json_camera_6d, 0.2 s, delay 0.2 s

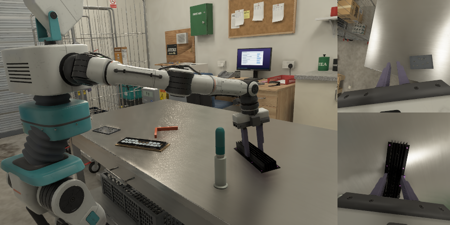R 339 156 1033, 18 95 26, 97 -22 12, 46. L -498 -145 1590, 5 80 60, 84 28 -46, 21. Base. Camera 472, -6 -97 -25
{"right": {"position": [0.339, 0.156, 1.033], "rotation": [-0.174, -0.234, 0.956, 0.969, -0.216, 0.124], "gripper": 0.046}, "left": {"position": [-0.498, -0.145, 1.590], "rotation": [0.537, -0.526, 0.660, 0.842, 0.284, -0.458], "gripper": 0.021}, "base": [0.000, 0.000, 0.000]}

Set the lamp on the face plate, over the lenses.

{"right": {"position": [0.310, 0.099, 1.027], "rotation": [-0.118, -0.273, 0.955, 0.978, -0.200, 0.064], "gripper": 0.035}, "left": {"position": [-0.498, -0.145, 1.590], "rotation": [0.536, -0.526, 0.660, 0.842, 0.283, -0.459], "gripper": 0.021}, "base": [0.000, 0.000, 0.000]}
